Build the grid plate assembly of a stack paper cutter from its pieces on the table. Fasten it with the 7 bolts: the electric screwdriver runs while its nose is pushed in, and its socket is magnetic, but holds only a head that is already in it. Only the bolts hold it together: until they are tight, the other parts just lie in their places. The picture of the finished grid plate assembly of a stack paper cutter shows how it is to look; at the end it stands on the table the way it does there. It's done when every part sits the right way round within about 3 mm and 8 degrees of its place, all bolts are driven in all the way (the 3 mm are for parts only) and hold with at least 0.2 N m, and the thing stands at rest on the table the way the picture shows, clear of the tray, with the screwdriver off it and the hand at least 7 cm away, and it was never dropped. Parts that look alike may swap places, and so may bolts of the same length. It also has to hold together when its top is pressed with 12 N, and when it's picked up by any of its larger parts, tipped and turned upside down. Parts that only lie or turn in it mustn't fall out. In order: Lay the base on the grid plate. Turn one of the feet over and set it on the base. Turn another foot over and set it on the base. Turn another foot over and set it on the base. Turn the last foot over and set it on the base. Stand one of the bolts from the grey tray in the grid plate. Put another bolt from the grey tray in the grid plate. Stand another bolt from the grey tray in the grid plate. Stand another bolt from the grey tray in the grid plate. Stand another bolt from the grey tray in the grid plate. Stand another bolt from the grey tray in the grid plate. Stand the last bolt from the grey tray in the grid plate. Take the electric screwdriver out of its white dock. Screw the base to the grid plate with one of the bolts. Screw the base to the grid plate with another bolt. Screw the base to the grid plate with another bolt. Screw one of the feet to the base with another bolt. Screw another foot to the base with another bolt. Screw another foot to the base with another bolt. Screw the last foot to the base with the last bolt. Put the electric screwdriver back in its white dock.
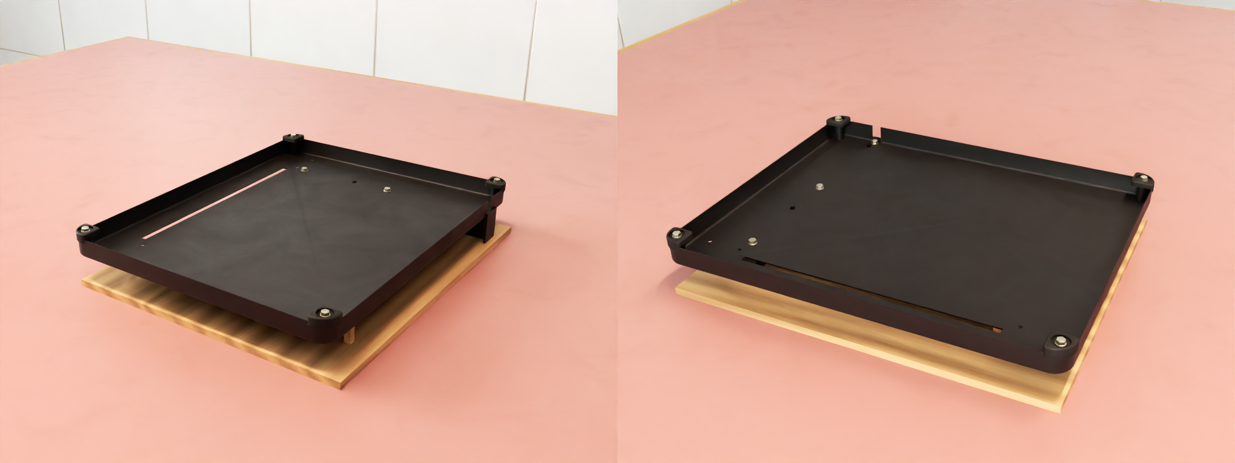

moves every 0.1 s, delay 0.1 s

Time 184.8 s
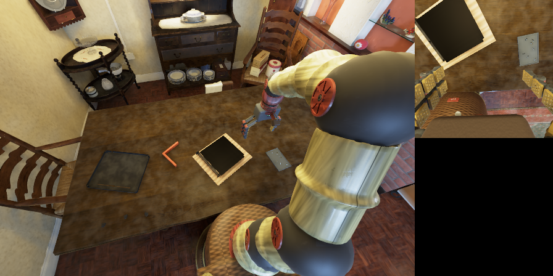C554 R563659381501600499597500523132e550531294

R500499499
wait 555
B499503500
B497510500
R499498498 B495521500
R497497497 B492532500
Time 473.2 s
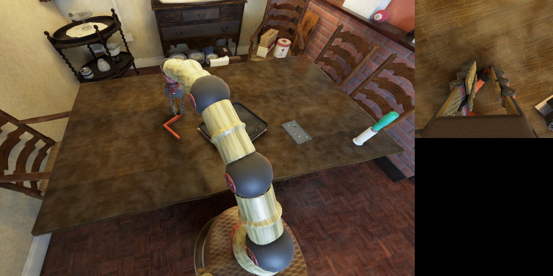C554 R459676434501600499600499496028e504572344

hold
hold
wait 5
R501499499501500501484
hold
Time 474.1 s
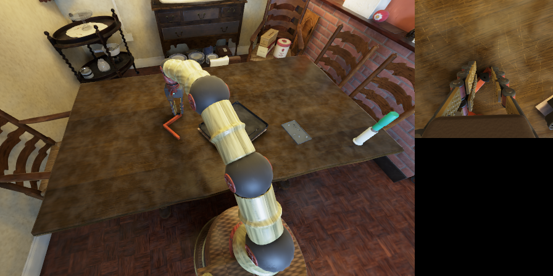C554 R459676433501600499600499496028e504572344

R501499499500500500500
hold
hold
hold
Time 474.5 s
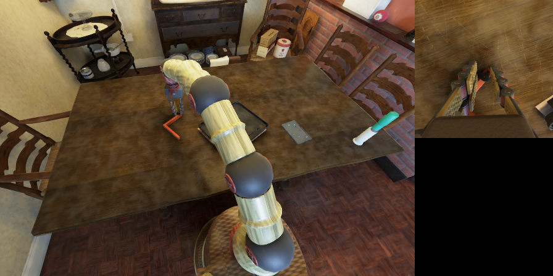C554 R458677433501600499600499496022e504572344

hold
hold
R501498499500500501492
hold
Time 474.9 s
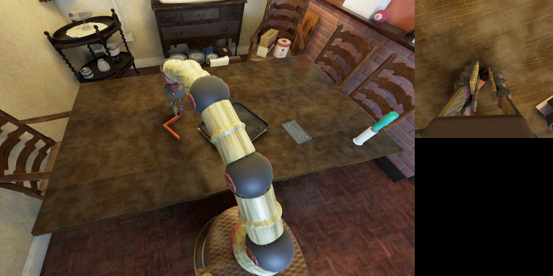C554 R459677433501600499600499496018e504572344

hold
hold
hold
hold
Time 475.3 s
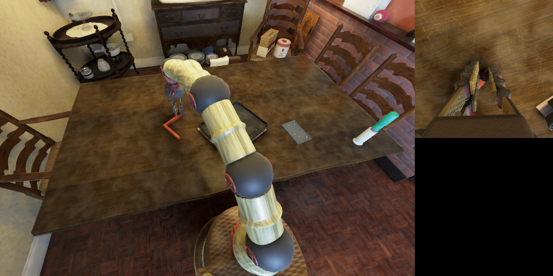C554 R459676433500600499600500496018e504572344

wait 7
R502494499
R503488499500499500500
R509478497501495500500
R516470495500490500500
R528469493500484501500
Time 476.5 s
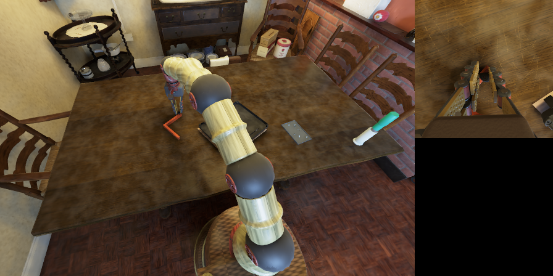C554 R459674433500600499600500497018e506570343

R539474491500478502500
R547483487500474502500
R551490485501471501500
R552496485501470501500
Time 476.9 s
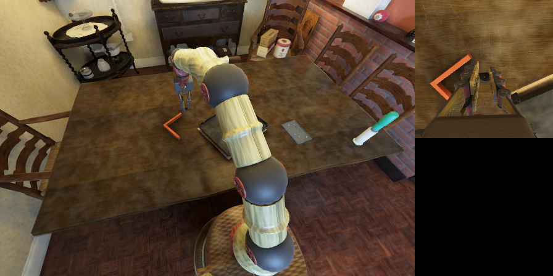C554 R474663430498600500596502527018e515559337

R553498486501470501500
R553499486501471501500
R554499485501471501500
R554498485501471501500
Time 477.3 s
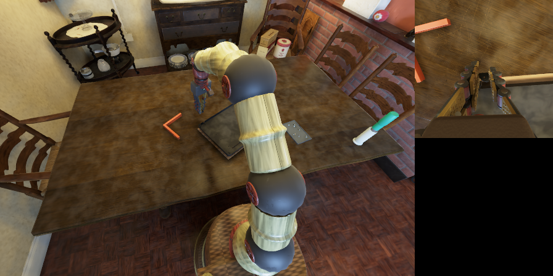C554 R494662425495600501577503564018e526550330

R554497486502471501500
R555497486502471501500
R555498485502472501500e524489493
R555498485503472501500
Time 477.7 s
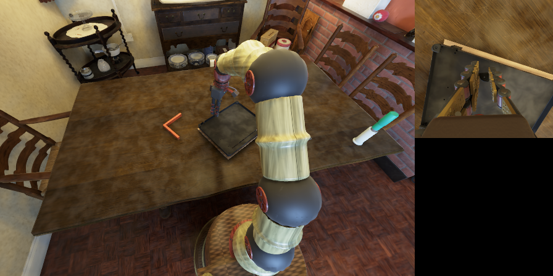C554 R516662419493600501545502589018e536545325

R553498485503472501500
R552500484503472501500
R550498485503473501500
R551497487503473501500
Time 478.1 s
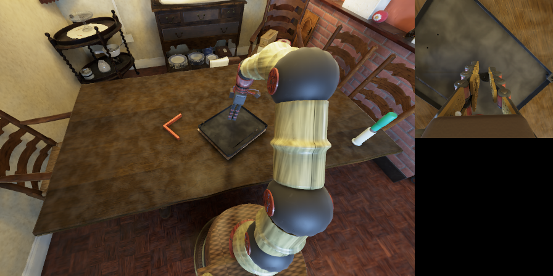C554 R537664413489599502507499600018e545542320

R551498487503473501500
R551498488504473501500
R551498487504473500500
R550499487504475500500
